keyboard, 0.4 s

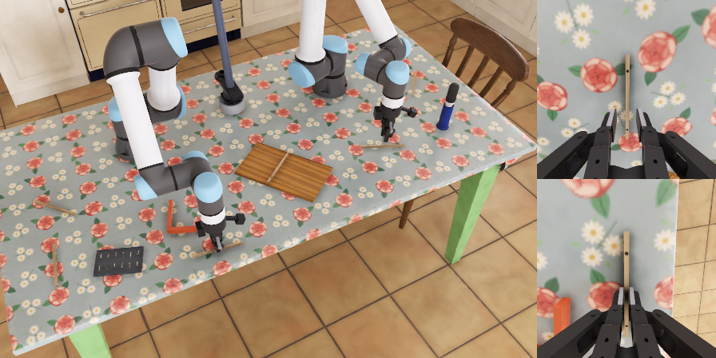R -180 1362 981, 1 100 0, 31 -1 -95, 5. L 411 1325 1449, 0 100 0, 3 0 -100, 28. Camera 2151, -1 73 68, 100 1 0

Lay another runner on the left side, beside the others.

R> r16 x5
